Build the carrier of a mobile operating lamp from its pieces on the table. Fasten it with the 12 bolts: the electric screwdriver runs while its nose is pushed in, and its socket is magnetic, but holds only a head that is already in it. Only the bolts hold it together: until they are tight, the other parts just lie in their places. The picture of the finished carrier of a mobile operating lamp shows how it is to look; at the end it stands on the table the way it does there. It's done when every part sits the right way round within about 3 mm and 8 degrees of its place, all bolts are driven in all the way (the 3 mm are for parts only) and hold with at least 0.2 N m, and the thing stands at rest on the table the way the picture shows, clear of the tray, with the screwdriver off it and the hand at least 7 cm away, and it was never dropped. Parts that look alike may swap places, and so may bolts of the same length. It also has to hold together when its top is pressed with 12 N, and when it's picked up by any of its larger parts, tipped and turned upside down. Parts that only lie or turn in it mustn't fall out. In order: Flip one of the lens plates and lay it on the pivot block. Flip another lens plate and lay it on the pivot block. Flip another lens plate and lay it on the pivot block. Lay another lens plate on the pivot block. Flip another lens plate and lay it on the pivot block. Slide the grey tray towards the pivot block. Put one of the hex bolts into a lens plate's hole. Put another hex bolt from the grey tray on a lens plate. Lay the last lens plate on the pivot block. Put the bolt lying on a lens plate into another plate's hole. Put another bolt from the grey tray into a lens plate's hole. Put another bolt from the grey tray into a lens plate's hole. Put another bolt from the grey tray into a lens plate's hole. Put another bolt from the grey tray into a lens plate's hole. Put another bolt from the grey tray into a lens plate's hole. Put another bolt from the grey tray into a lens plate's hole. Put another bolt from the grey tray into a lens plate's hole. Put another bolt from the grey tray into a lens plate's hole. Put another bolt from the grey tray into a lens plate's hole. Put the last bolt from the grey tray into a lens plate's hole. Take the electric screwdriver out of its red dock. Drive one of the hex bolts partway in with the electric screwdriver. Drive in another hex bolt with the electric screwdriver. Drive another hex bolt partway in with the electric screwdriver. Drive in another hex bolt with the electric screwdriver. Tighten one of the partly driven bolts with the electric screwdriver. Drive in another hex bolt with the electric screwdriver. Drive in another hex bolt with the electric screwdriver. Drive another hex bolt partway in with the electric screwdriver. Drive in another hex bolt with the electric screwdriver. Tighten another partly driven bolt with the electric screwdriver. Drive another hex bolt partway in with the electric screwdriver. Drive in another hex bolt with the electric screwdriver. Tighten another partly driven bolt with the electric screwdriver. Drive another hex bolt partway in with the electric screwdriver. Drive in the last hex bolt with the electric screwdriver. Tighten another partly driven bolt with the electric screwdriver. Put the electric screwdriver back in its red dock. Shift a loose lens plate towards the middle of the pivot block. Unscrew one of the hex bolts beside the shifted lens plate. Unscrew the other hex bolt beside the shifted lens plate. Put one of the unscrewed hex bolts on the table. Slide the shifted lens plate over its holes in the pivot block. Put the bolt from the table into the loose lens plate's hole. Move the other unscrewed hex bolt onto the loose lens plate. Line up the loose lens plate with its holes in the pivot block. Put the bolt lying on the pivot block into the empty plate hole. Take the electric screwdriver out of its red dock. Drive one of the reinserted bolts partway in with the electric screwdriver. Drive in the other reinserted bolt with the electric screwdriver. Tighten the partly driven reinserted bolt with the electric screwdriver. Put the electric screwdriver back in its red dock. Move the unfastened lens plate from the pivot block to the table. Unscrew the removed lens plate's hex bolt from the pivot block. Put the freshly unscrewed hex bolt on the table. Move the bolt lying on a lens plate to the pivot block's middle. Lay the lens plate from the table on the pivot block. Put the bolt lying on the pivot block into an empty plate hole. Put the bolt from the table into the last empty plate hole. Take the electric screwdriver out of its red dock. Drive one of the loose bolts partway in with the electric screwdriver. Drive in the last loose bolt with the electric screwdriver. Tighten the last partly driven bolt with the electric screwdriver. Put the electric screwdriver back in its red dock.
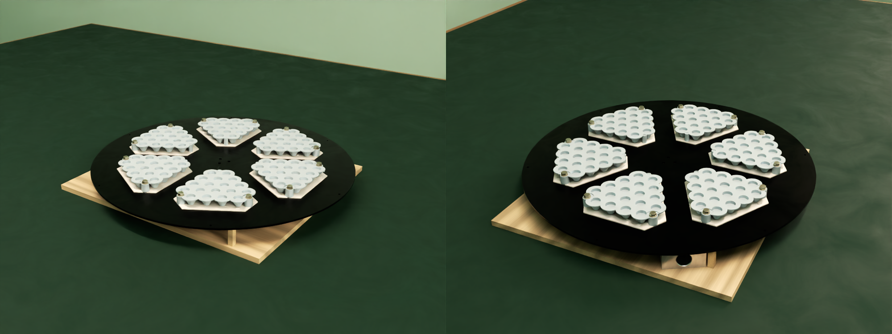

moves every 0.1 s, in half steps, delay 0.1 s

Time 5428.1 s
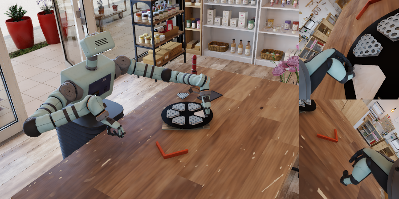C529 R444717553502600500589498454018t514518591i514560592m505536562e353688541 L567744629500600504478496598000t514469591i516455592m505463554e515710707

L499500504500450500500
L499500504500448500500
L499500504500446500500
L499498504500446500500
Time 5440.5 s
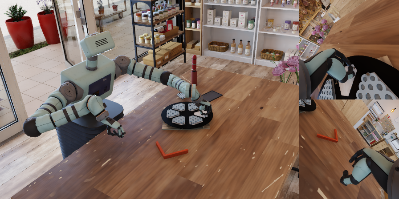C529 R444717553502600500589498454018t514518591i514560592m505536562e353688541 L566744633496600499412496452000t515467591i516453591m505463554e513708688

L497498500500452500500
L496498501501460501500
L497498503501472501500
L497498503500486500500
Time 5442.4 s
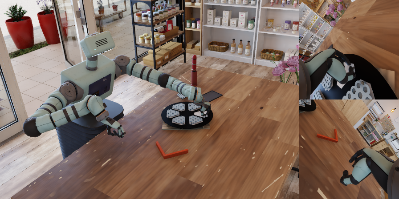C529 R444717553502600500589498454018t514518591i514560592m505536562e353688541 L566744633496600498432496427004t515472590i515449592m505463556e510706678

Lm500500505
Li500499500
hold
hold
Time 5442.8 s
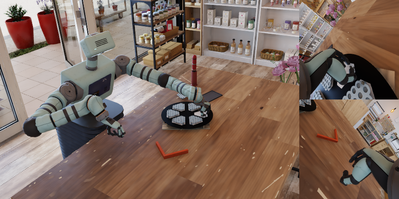C529 R444717553502600500589498454018t514518591i514560592m505536562e353688541 L566744633496600498432496427008t515475591i515446592m505463562e510706678

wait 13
L497498503500502500500
L497498503500512500500
L497496503500528500500
L497496506500546500500
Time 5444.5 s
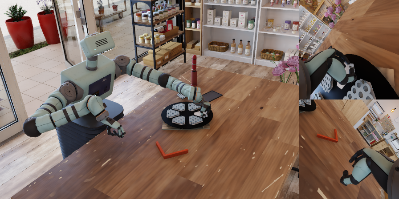C529 R444717553502600500589498454018t514518591i514560592m505536562e353688541 L566744632496600498424496435008t515475591i515446592m505463562e511707681

L497496506500562500500
L499496504500570500500
L499496504499570501500e515500564
L499498504499570501500
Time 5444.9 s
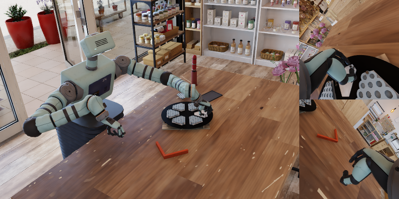C529 R444717553502600500589498454018t514518591i514560592m505536562e353688541 L567744632496600501402496480008t515475591i515446592m505463562e514709696

L500498503499572501500
L501496501499572501500
L501496501497572500500
L501496501497572500500
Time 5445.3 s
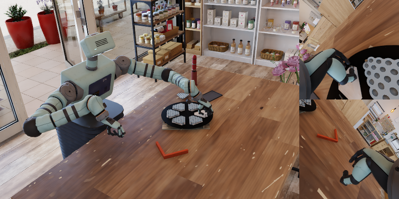C529 R444717553502600500589498454018t514518591i514560592m505536562e353688541 L567744632497600503406496534008t515475591i515446592m505463562e516709707

L501494501499572501500
L501496501499570501500
L500496500499570501500
L500496500499572501500
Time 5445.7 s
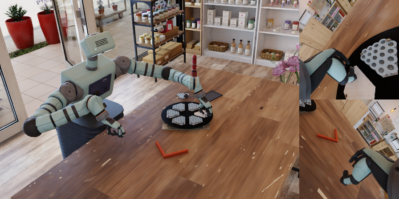C529 R444717553502600500589498454018t514518591i514560592m505536562e353688541 L568744630498600505438495578008t515475591i515446592m505463562e515709711

L500494500497570500500
L500496500499558499500
L500498500500544500500
L499496501500526500500
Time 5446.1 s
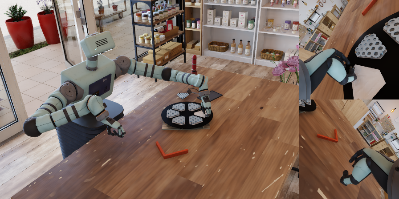C529 R444717553502600500589498454018t514518591i514560592m505536562e353688541 L568744629500600505478495597008t515475591i515446592m505463562e516709707

hold
hold
hold
hold
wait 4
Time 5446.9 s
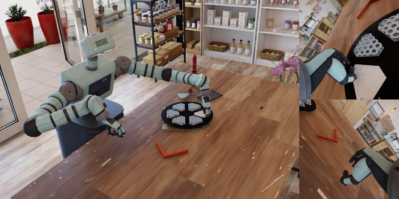C529 R444717553502600500589498454018t514518591i514560592m505536562e353688541 L568744629500600505482496598008t515475591i515446592m505463562e516709706

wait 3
Lt500495500i501505500
L496498504
Li500505500
L497496503i500505500
Lt500498500i500505500
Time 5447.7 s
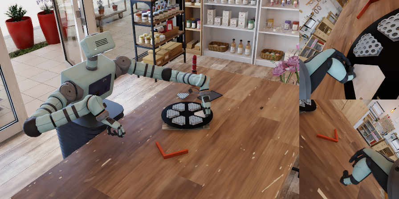C529 R444717553502600500589498454018t514518591i514560592m505536562e353688541 L567744630500600505482496598000t515470591i515452592m506463562e515709707

Li501505500
Lt500497500i500500499
Lt500496500
Lt500496500i500499500
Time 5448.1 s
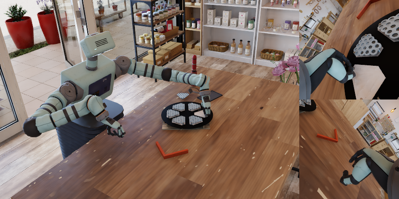C529 R444717553502600500589498454018t514518591i514560592m505536562e353688541 L567744630500600505482495598000t515468591i516453591m506463562e515709707

Lt500500499i500501500
Lt500499498i501504498m500500499
Lt500498498i501505498m500500497
hold
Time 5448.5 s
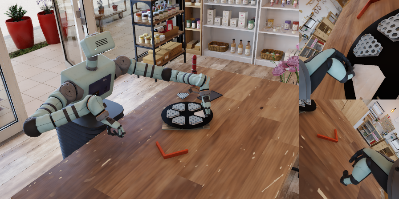C529 R444717553502600500589498454018t514518591i514560592m505536562e353688541 L567744630500600505482495598000t515468590i516453591m506463561e515709707

Lm500500497
Lm500500497
L497498503
Lm500500497
hold
L497498503500494500500m500500498
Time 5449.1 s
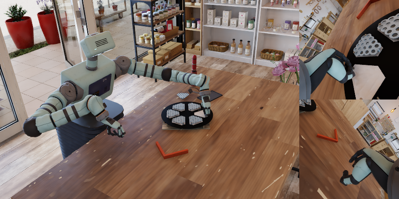C529 R444717553502600500589498454018t514518591i514560592m505536562e353688541 L567744630500600505482496598000t514468590i516454592m506463556e515709707

L497498503500484500500m500499498
L499498504500472500500
L499498504500460500500t501497498
L500498506500452500500
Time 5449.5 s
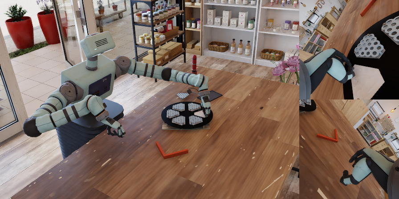C529 R444717553502600500589498454018t514518591i514560592m505536562e353688541 L567744630499600505466495594000t514468590i516454592m506462554e515709710

L501498504500448500500
L500498503500448500500
L499498504499448499500
L497498503499448499500
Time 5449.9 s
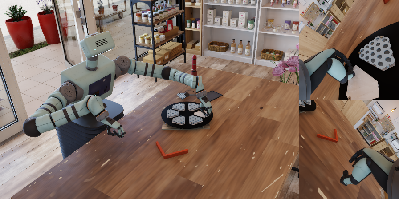C529 R444717553502600500589498454018t514518591i514560592m505536562e353688541 L568744631498600504432495574000t515468590i516453592m506462554e516708712

L497498503500448500500
L497498503500448500500
L497498503500448500500
L497498503500448500500i500504498
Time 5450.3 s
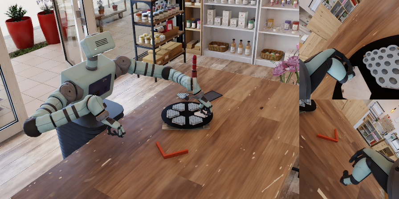C529 R444717553502600500589498454018t514518591i514560592m505536562e353688541 L568744632497600502409496541000t515468590i516454592m506462554e516708709

L496498501501448499500
L496498501503448500500t501497499
L496498499501448501500
L496498499500448500500e495494452
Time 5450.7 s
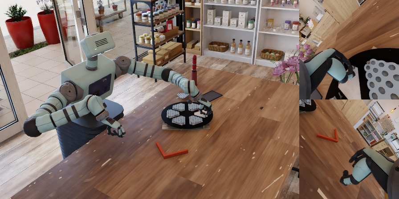C529 R444717553502600500589498454018t514518591i514560592m505536562e353688541 L567744633496600501400496502000t515468590i516454591m506462554e515708701

L497498500501450499500
L497498500501450499500
L494498500500448500500
L494498500501448501500
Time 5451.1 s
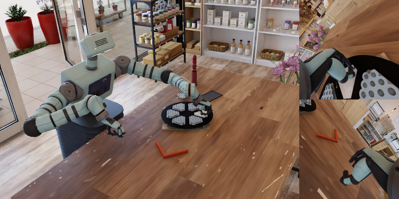C529 R444717553502600500589498454018t514518591i514560592m505536562e353688541 L567744633496600499407496463000t515468590i516454591m506462554e514707691

L497498500501448501500
L497498500500454500500
L496498501500464500500
L496498501500476500500
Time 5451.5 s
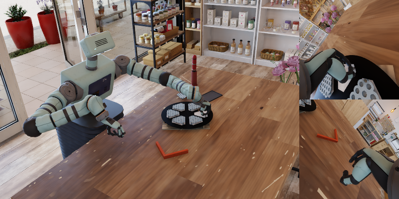C529 R444717553502600500589498454018t514518591i514560592m505536562e353688541 L566744633497600498426496432000t515468590i516454592m506462554e511705680

hold
L496498501
hold
hold
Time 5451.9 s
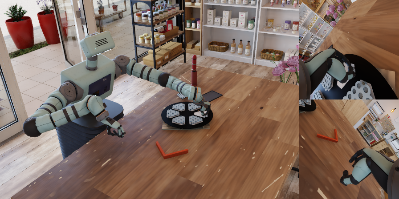C529 R444717553502600500589498454018t514518591i514560592m505536562e353688541 L566744633497600498432496427000t515468590i516454592m506462554e510705679

hold
Lt500497499
hold
Lt500499499i500502499
Lt500501500i500499500
hold
Lt500503500i500498500
Lt500503500i499497500
Lt500505500i499494500
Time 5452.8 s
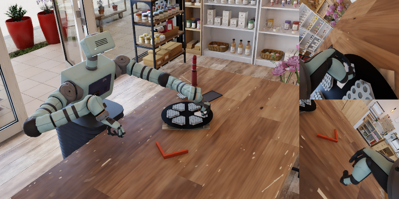C529 R444717553502600500589498454018t514518591i514560592m505536562e353688541 L566744632497600498431496427000t515469590i516452591m506462554e510705679

Lt500505500i499493500m500501504
Li500496500m500501506
Lm500501506
Lm500500505
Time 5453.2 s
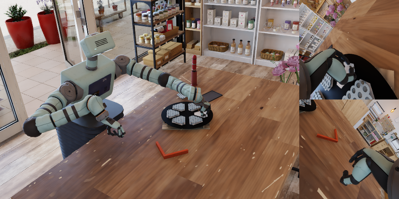C529 R444717553502600500589498454018t514518591i514560592m505536562e353688541 L566744632497600498431496427007t515474590i515446592m506463558e510705679

hold
hold
hold
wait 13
L496496504500504500500
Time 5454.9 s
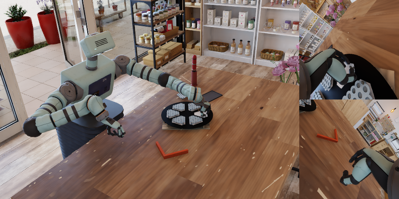C529 R444717553502600500589498454018t514518591i514560592m505536562e353688541 L566744632497600498431496427008t515475590i515446592m506463562e510705679

L496496504500518500500
L499498504500538500500
L501498504500556500500
L501496504500566500500
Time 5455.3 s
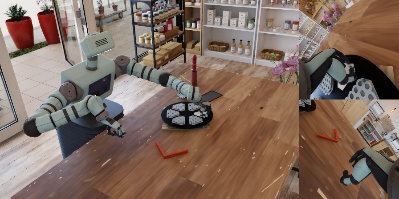C529 R444717553502600500589498454018t514518591i514560592m505536562e353688541 L566744632497600499418497443008t515475590i515446592m506463562e513707687

L499496504499572501500
L497496503499572501500e513498562
L500496503499572501500
L500496503499572501500
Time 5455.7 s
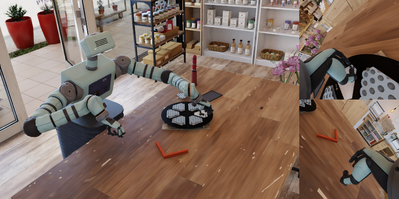C529 R444717553502600500589498454018t514518591i514560592m505536562e353688541 L567744632496600501400496494008t515475590i515446592m506463562e516707701

L500496503499572501500
L500496503499572501500
L499496501499572501500
L499496501497572500500
